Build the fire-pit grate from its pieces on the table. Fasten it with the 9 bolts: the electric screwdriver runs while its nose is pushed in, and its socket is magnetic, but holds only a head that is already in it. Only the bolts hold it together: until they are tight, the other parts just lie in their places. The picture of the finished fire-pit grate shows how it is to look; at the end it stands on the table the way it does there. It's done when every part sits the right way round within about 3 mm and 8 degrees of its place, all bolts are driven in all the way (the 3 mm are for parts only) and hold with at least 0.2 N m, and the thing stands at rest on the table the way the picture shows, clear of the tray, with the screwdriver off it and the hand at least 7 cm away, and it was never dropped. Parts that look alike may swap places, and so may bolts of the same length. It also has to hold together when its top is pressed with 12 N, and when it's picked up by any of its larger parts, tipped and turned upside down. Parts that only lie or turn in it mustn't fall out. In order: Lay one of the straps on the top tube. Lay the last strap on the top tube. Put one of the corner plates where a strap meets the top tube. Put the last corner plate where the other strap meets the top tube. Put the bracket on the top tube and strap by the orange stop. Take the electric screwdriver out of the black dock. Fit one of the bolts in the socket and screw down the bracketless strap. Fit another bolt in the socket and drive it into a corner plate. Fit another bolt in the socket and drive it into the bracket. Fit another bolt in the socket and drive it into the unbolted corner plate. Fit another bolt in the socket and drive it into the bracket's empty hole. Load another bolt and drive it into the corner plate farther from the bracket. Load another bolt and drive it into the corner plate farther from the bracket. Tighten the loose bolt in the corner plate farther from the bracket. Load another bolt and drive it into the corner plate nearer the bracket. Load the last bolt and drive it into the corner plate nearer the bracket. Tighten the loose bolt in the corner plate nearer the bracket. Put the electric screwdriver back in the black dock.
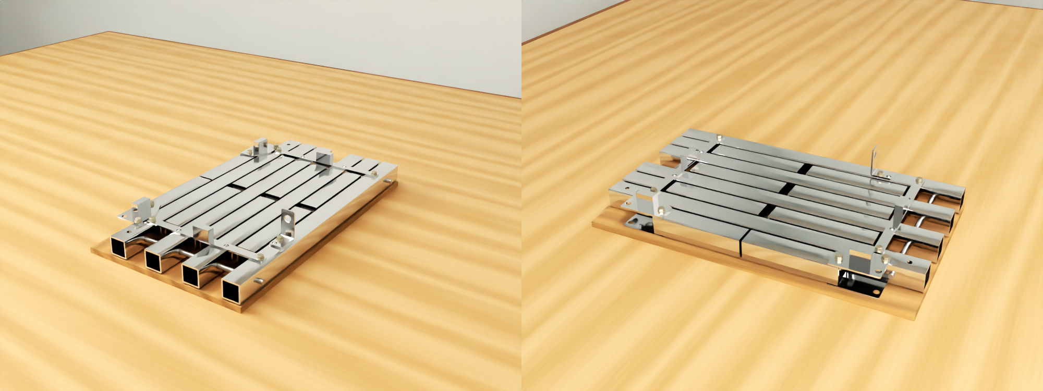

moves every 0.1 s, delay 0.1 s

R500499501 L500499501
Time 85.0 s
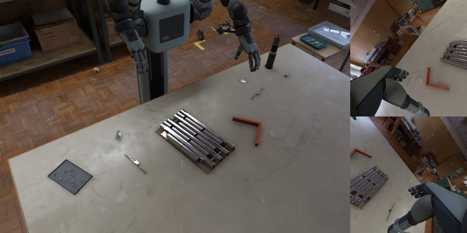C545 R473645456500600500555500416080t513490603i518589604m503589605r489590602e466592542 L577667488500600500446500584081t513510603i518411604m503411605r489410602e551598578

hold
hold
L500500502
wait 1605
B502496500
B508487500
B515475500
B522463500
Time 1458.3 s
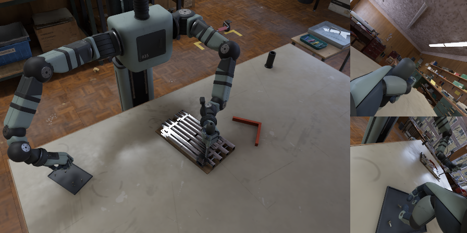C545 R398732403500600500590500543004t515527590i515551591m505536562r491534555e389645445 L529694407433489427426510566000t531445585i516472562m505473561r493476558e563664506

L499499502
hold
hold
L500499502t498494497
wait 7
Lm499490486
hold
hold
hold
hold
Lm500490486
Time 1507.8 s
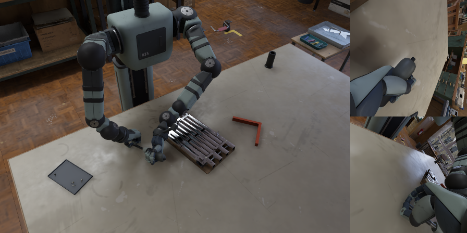C545 R461739438505600496567500574000t516533590i516544591m505537554r491536548e439627440 L478723406438480424479411541000t531445585i516472562m505473561r493476558e544680499

R501500500 L494498506
hold
R502500499t498503499
L495502504
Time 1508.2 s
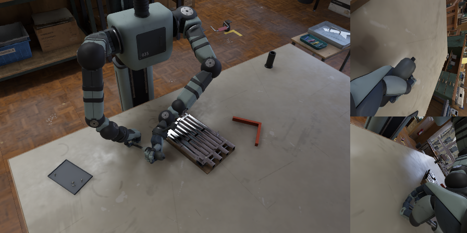C545 R461739438505600496567500574000t517534590i516544591m505537554r491536548e438627440 L477723407438480424478412542000t531445586i516472562m505473561r493476558e544680499

L495503504t498493496
L496503504m500490486
L496503504
hold
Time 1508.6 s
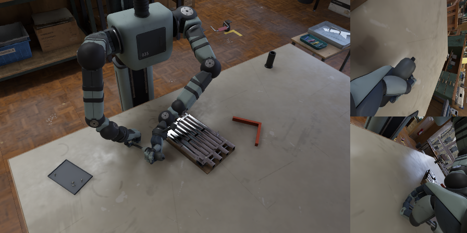C545 R461739438505600496567500574000t516534590i516544591m505537554r491536548e438627440 L477723407438480424479411541000t531445586i516472562m505473561r493476558e544681499

L498501503
L501500501r498489484
Rt499501499i500498499 L504500498m499490486
Rt501500500i500500501 L506499496
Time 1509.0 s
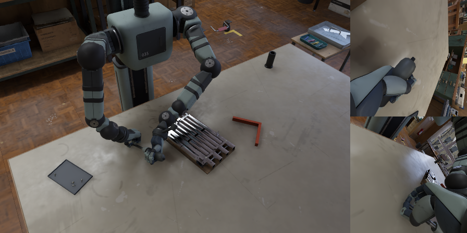C545 R461739438505600495567500574000t516534590i516544590m505537554r491536548e439628440 L478723406438480424480411541000t531445586i516472562m505473561r492476557e544681499

Rt501499500i500501500 L509497494
Rt501499500i500502500 L512494492r499489485
Rt500498500 L514493491
Rt500498500i500502500 L513492491
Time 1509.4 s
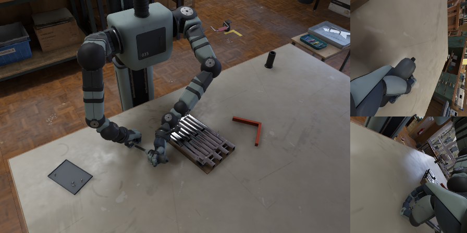C545 R462739437505600495567500574000t516532591i516545590m505537554r491536548e439628440 L483722402438480424479411541000t531445586i516472562m504473561r492476557e545680499

Rt499497500i499503501m500499504r500499503 L510493493
Ri499503501m500500505r500498505 Lm500490487
Rt499498500i499503501m500500505r500498506 Li501491482
Rt499499500
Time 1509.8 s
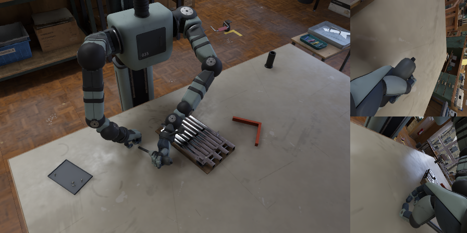C545 R462739437505600495567500574000t515530591i515548591m505537558r491534553e439628440 L484721400438480424479411541000t531445586i516472562m504473561r492476557e545679499

Rm500500502 Lm501490487r500489485
Ri500501500m500500502r500500501
hold
hold
Rm500500501 Lt497493495
hold
hold
Ri500500501
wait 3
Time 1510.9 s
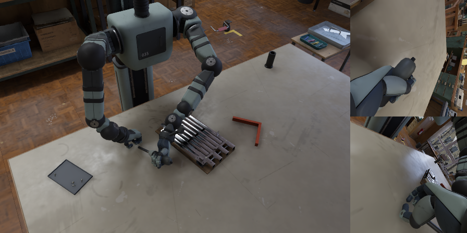C545 R462739437505600495567500574001t515529591i515549592m505537561r491534554e439627440 L484721400438479424479411541000t531445585i516472562m505473561r493476557e545679499

Ri499501500 Li502491482
Lm500490487
Lt498494497r499489486
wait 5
Ri500500501
hold
Lm499490486
hold
hold
hold
Ri500501501
Ri499501501 Lm500490486
hold
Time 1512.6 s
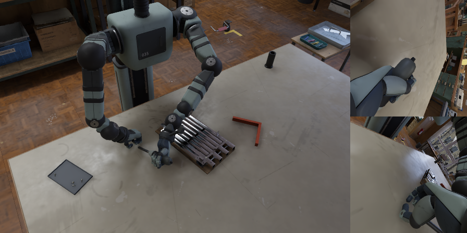C545 R462739437505600495567500574001t515529591i515549592m505537561r491534554e439627440 L484721400438479424479411541000t531445586i516472562m504473561r493476558e545679499

hold
hold
Lm501490486r498489485
hold
Lt497493495
Ri500502500
Lr499489485
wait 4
Lt497494497r500489485
Ri500500501
Ri499500501
hold
Lt498494496m500490486
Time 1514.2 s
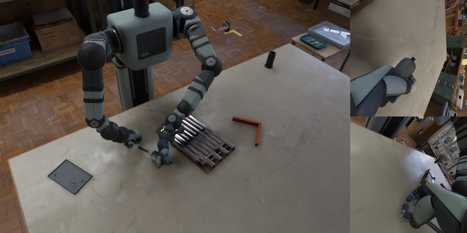C545 R462739437505600495567500574001t515529591i515549592m505537561r491534554e439627440 L484721400438479424479411541000t531445585i516472562m505473561r493476558e545679499

hold
Ri500500501
hold
hold
hold
Lr499489485
Li502491483
hold
Ri499500500
hold
Lm499490487
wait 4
Ri500500499
Ri500500499 Lm500490486
Ri500499500
Ri500500501
Lm501490486
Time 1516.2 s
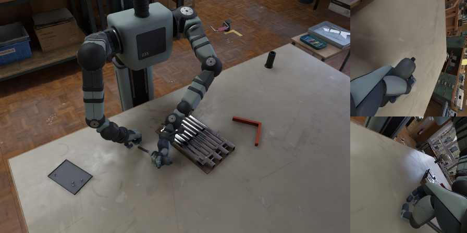C545 R462739437505600495567500574001t515530590i515549591m505537561r491534554e439628440 L484721400438479424479411541000t531445586i516472562m505473561r493476558e545679499

hold
hold
Lt497494497
hold
hold
hold
Ri500501500
hold
hold
Lr498489485
hold
Ri499501501
Lm500490486
Lt498494496r499489485
hold
Li501491482
hold
hold
Lr500489485
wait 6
Li502491482
Lm499490487
hold
Lr499489485
Ri500500501
hold
Lm500490486
hold
hold
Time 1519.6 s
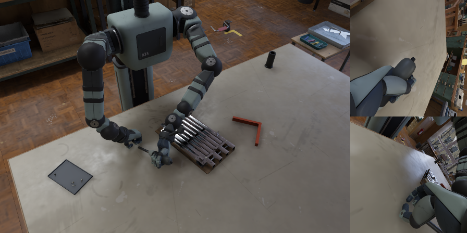C545 R462739437505600495567500574001t515530591i516549592m505537561r491534554e439627440 L484721400438479424479411541000t531445586i516472562m505473561r493476558e545679499

Lt497494496m501490487
Ri500501501
hold
Lt497494497
hold
hold
Ri499501500
hold
hold
hold
Lm500490486
hold
hold
hold
hold
hold
Lt498493496
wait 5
Ri500500501
hold
hold
hold
hold
Lr498489485
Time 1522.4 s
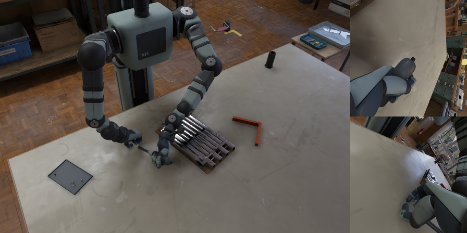C545 R462739437505600495567500574001t515530591i516549592m505537561r491534554e439627440 L484721400438479424479411541000t531445586i516472562m505473561r492476557e545679499

Ri500501501
hold
Lt497493495i502491483
Lm499490486r499489485
hold
Ri499501500
hold
Lm500490486r500489485
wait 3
Lm501490486
hold
Lt498494496
hold
hold
Lt498494497
hold
Ri500501501
hold
hold
Lr499489485
hold
hold
Lm500490486
Ri499500501
hold
Lt497493496
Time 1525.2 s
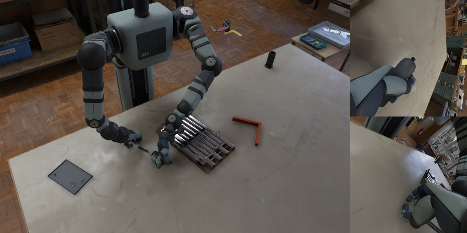C545 R462739437505600495567500574001t515530591i515549592m505537561r491534554e439627440 L484721400438479424479411541000t531445586i516472562m505473561r493476558e545679499

hold
Li501491482
hold
hold
Ri500501501
hold
Lm499490487
hold
Ri499501500
hold
hold
Lm500490486
hold
Li502491482m501490486
hold
hold
Lt497493495
Lr498489485
hold
hold
Lt498493496
Lr499489485
Ri500501501
hold
hold
Lr500489485
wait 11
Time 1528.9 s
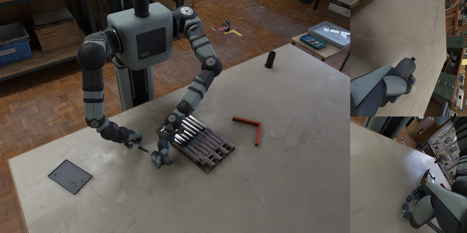C545 R462739437505600495567500574001t515530591i515549592m505537561r491534554e439627440 L484721400438479424479411541000t531445586i516472562m505473561r493476558e545679499

hold
Ri499500501
Lm500490486r499489485
hold
hold
Ri499501500
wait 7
Li502491483
hold
hold
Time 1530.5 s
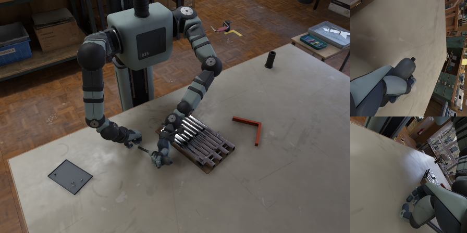C545 R462739437505600495567500574001t515530591i515549591m505537561r491534554e439627440 L484721400438479424479411541000t531445586i516472562m505473561r493476558e545679499

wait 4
Ri500501501
hold
hold
Lm499490487
Lr498489485
hold
hold
hold
Lm500490486
Lr499489485
Lm501490486
Ri499500501 Lr500489485
hold
hold
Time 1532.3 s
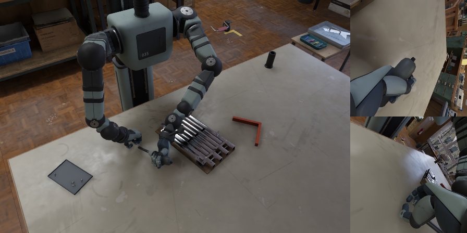C545 R461739437505600495567500574001t515530591i515550591m505537561r491534554e439627440 L484721400438479424479411541000t531445585i516472562m505473561r493476558e545679499

hold
Lt497494496
hold
hold
Ri500501500
hold
hold
hold
hold
Ri499501500
Li502491482
hold
hold
hold
Lt498494496
Ri500500501
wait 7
Lr499489485
Lm500490487
hold
hold
hold
Lt498493497
hold
hold
hold
Lt497493495
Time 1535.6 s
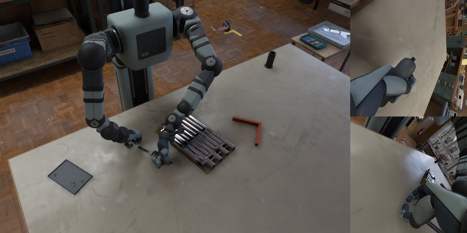C545 R462739437505600495567500574001t515530591i515549592m505537561r491534554e439627440 L484721400438479424479411541000t531445585i516472562m504473561r493476558e545679499

hold
hold
Lm499490486
Li501491482
hold
hold
hold
Lm500490486
hold
hold
Lm501490486
Ri499500500
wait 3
Li502491482
hold
hold
R499493499500503500500 L504494498
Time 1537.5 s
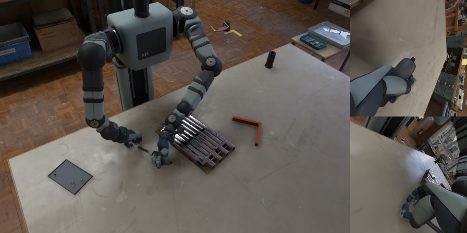C545 R462739437505600495567500574001t515530591i515549592m505537561r491534554e439627440 L484721400438479424479411541000t531445585i516472562m505473561r493476558e545679499

R498482496500507500500 L511485493499500499500
R494475491500514500500m500500501r500500501 L521474494496501497500t497494497
R489477484500522500500i500499500 L529468503493502493500
R485482478500528500500t500497500i500502500 L534465512489503489500
